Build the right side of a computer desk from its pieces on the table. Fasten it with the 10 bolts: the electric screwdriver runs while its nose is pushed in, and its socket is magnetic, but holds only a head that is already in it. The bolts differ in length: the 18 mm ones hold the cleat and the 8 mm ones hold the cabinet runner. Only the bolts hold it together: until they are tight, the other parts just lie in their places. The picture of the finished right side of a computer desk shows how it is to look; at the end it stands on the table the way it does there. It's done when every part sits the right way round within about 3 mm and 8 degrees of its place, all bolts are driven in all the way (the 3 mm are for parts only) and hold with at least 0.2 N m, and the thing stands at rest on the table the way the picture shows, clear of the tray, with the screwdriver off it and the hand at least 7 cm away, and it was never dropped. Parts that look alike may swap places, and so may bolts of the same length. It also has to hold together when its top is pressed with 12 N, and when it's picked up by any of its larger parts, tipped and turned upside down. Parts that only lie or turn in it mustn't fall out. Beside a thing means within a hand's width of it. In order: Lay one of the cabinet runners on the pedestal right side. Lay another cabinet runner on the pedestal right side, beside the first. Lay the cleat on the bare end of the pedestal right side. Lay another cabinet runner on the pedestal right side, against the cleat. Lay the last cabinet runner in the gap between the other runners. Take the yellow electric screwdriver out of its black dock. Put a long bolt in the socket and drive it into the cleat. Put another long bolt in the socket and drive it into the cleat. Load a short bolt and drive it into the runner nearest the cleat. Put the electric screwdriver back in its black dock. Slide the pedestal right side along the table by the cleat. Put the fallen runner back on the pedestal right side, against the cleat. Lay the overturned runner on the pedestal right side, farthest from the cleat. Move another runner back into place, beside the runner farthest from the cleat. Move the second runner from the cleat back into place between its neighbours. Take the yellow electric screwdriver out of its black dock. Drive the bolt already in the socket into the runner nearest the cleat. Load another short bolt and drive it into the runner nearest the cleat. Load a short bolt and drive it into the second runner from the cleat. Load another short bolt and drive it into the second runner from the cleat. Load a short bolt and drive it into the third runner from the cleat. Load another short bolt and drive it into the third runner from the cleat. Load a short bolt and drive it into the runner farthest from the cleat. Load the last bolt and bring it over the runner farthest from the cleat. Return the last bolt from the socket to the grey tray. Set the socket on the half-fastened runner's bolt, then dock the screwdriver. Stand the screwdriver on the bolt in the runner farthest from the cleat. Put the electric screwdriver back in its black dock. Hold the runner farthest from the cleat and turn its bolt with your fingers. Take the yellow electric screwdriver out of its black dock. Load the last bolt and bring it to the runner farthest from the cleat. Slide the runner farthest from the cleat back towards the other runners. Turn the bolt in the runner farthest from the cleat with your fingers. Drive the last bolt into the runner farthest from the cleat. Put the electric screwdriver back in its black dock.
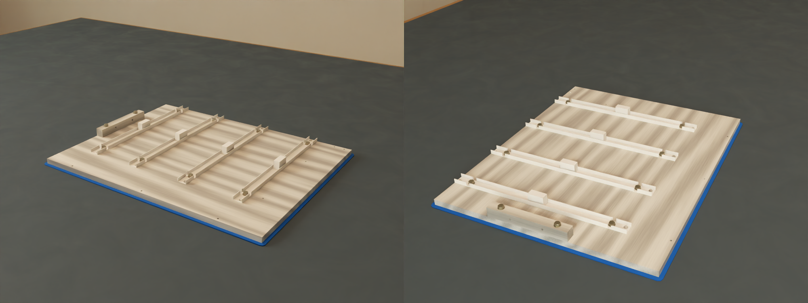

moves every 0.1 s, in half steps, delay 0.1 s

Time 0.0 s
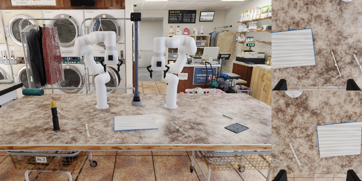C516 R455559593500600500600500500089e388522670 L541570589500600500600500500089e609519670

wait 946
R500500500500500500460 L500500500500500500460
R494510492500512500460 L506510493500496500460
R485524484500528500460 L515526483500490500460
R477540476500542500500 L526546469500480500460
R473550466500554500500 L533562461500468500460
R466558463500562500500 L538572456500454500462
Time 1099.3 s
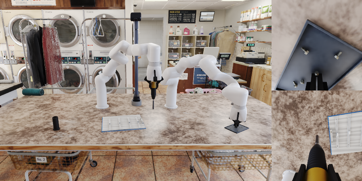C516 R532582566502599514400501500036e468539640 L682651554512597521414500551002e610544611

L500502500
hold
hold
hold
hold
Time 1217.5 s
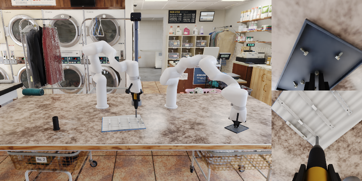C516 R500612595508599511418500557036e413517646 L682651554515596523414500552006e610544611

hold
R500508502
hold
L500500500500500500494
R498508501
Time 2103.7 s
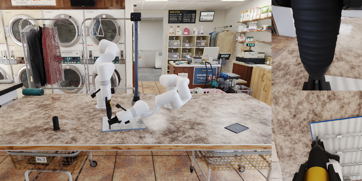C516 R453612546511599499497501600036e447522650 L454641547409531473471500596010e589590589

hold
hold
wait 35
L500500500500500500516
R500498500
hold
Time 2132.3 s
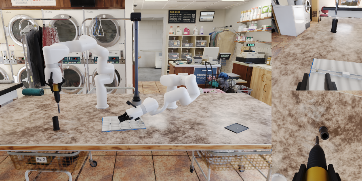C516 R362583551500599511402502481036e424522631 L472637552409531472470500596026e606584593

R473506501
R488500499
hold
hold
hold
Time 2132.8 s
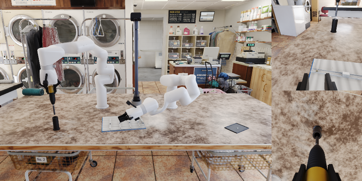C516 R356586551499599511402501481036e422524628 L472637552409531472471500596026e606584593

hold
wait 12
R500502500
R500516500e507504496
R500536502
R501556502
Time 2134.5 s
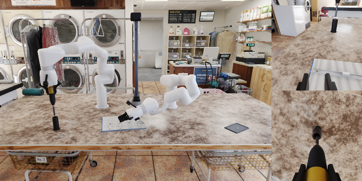C516 R356588551499599511402501481036e423524628 L472637552409531472471500596026e606584593

R500568502
R502574499
R500570500
R498554500e508510484
R500540500
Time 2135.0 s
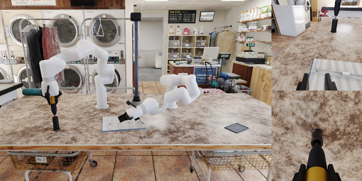C516 R356606551499599511402502481036e424526625 L472637552409531472471500596026e606584593

R502526500
R500516500
R500508500
hold
hold
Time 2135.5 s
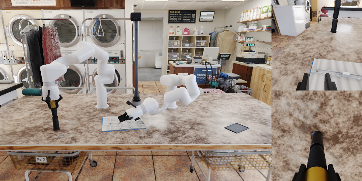C516 R356613551499599510402501481036e426527623 L472637552409531472471500596026e606584593

hold
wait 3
R498498501502500500524
R498500501
hold
hold
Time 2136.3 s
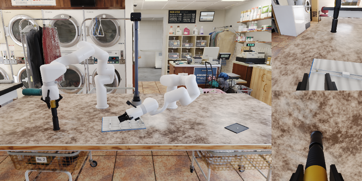C516 R355612551499599510402501481048e425527623 L472637552409531472471500596026e606584593

hold
hold
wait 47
R500498500
R500482500
R502460500500500500497
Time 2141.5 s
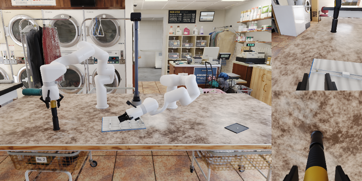C516 R356612551499599511402501481060e425527623 L472637552409531472471500596026e606584593

R502436500
R506426501500496500475
R516432504500486498500
R528452511501472496474e499482535
R543466517499460496500
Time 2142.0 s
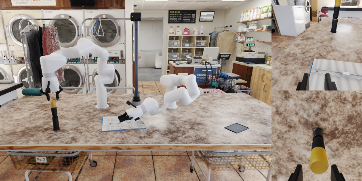C516 R357597552499599510403502476042e424524629 L472637552409531472471500596026e606585593

R555472520499450496500
R560480523500444494500
R570484524500436494500
R566488525500438494500
R563496522499444496500
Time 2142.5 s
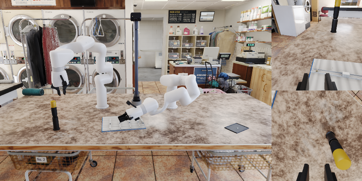C516 R374589558499600508430505429025e412516654 L472637552409531472471500596026e606584593

R555498520499450496500
R547502518501454496500 L500500500
R555508520501450496500
R564512524499442496500
R566516525497438495500e453514538
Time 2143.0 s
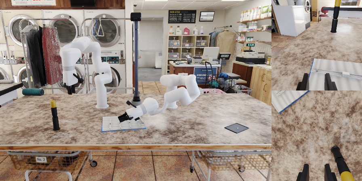C516 R389590564499600507472506404025e400517667 L472637552409531472471500596026e606584593

R568522525499436496500
R570530526499434496500
R570534526499434496500
R567540527499436496500e462516511
R570546526497436495500
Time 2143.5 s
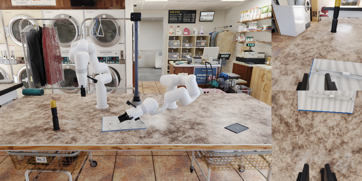C516 R406597570499600505528505404025e391520672 L472637552409531472471500596026e606584593

R567554527499436498500
R568556525499436498500 L500500502498502500474
R567562527499436498500 L494502517500512492500
R565568527497436497500 L486506538500522484500
R564570524497438497500e488504472 L476510562500538477500
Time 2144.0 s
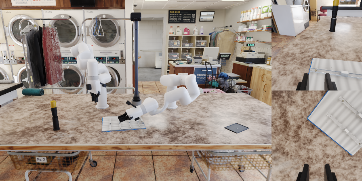C516 R425611577499600503578503438025e385523671 L472638554409533475474501597025e606582593

R563574522499440498500 L472520579501550471500
R559576521499444498500 L476520572502552476500
R557578520497448497500 L477520568502550484500
R549570519497454497500 L485520550502538490500
R538556514496464499500 L489512536503526495500
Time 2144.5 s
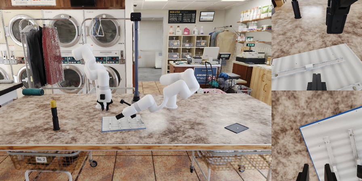C516 R442632584499600502599501489025e388522660 L465642572415551512516502599000e602573593

R527544509498474500500 L496506517503514497500
R519530505498482500500
R508514500
R502506500499498498500
R499500498
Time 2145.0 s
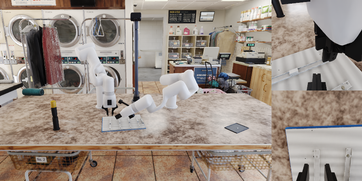C516 R449642586499600500599501512025e397519653 L463644577419553523528500596000e601574593

hold
hold
hold
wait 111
R500506500 L496506501
R500518500 L486518505
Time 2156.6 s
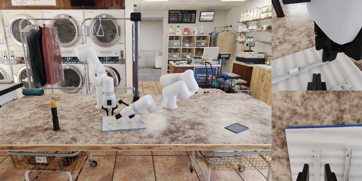C516 R449642586500600500599500512025e397519653 L464644577419553523528500596000e601574593

R500528502 L484526506
R500532502 L491524504
R500530500e537496483 L498516500
R500522500 L500508502
R500512498
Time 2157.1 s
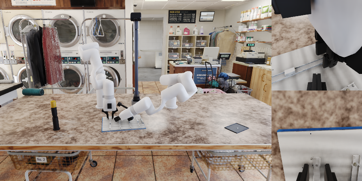C516 R448649586500600500599500512025e406517649 L461649578419553523528500596000e598577591

L500500500
hold
hold
R500500500
hold
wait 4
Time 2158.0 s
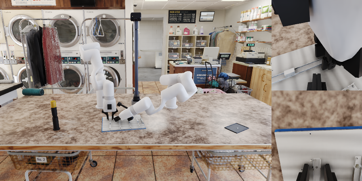C516 R449650586500600500599500512025e408517648 L461649578419553523528500596000e598577591

L500502500
hold
L500504500
L500498500
hold
hold
L500500500
hold
hold
L500502500
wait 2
L500498500
L500500500
L500508500
L500514500
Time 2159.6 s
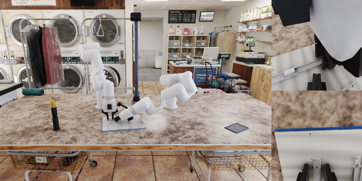C516 R449650586500600500599500512025e408517648 L461649578419553523528500596000e598577591

L500500500
hold
hold
hold
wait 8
R500502500
